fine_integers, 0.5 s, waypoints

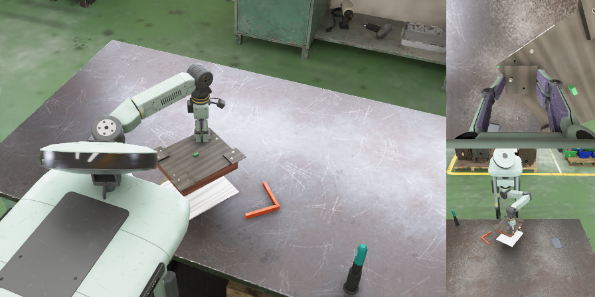R 784 69 207, -1 1 -100, -90 -43 0, 58. Base. Camera -470 -560 1448, 67 29 -69, 39 -92 -1
78397,6869,20722,-26506,16794,228,5846,0,0,0

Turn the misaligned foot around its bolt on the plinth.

78413,6785,20422,-27012,16031,163,4531,-1,-1,-1
